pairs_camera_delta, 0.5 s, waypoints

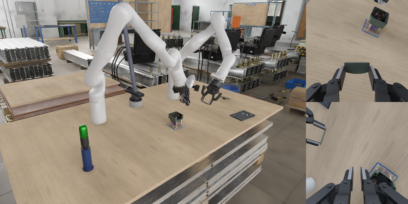R 203 -6 1278, 36 70 62, -32 71 -62, 14. L 350 -12 1404, -51 86 -9, -80 -43 42, 46. Camera 645, 1 -92 -38

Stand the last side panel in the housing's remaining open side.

R: position x=+37 y=-3 z=-8 rotation rx=+17.9 ry=+18.5 rz=+7.0 | L: position x=-50 y=+21 z=-73 rotation rx=-14.9 ry=+13.0 rz=+2.3 grip=-10
